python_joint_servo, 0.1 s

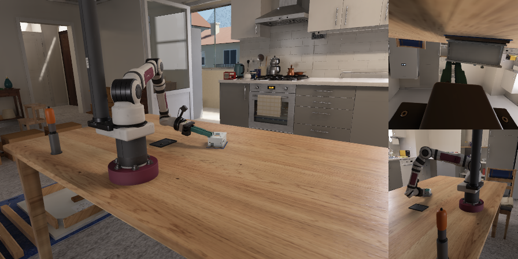R joints -29 70 90 -100 103 -51, 402 -31 59, 16 -96 -21, 99 17 0, 6. Camera -507 -701 372, 74 62 -25, 63 -77 -3
arm.servo_j([-0.511, 1.226, 1.572, -1.741, 1.797, -0.885])
arm.gripper.move(0.006)

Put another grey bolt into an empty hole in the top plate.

arm.gripper.move(0.021)
